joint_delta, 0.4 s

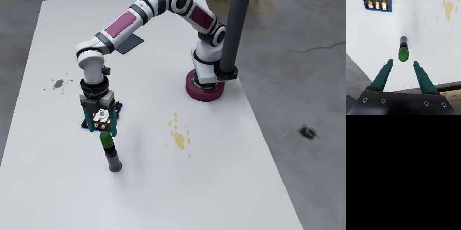R joints -37 38 65 -17 80 -55, 403 339 991, 6 18 -98, -93 37 1, 58. Camera 275 837 1661, -10 -61 -78, -99 15 1

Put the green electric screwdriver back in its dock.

R499497480487530494500
